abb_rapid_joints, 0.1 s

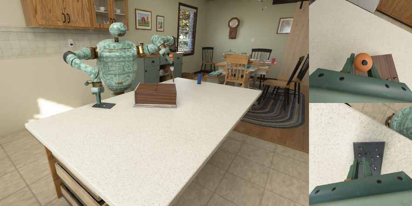R joints 103 35 -111 80 -110 83 132, 584 -233 799, -1 0 -100, -92 38 1, 14. L joints 137 54 -111 111 115 -122 139, 552 368 1063, 39 48 -79, 74 -67 -4, 35. Torso joints 234. Base. Camera 1854 -268 1240, -88 33 -35, 35 94 0
T_ROB_R: MoveAbsJ [103.3,35.3,-110.8,80.0,-109.6,83.4,132.4], vmax, fine, tool0;
T_ROB_R: g_MoveTo 13.8;
T_ROB_L: MoveAbsJ [136.6,54.4,-111.1,110.5,115.1,-122.0,138.9], vmax, fine, tool0;
T_ROB_L: g_MoveTo 35.0;
Set_torso [233.5];
Set_base [0.0,0.0,0.0];

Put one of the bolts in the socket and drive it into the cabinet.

T_ROB_R: MoveAbsJ [103.3,35.4,-110.8,80.0,-109.6,83.4,132.4], vmax, fine, tool0;
T_ROB_L: MoveAbsJ [136.5,54.5,-111.2,110.6,114.8,-121.9,138.9], vmax, fine, tool0;
T_ROB_L: g_MoveTo 0.0;
Set_base [0.0,-0.1,0.0];
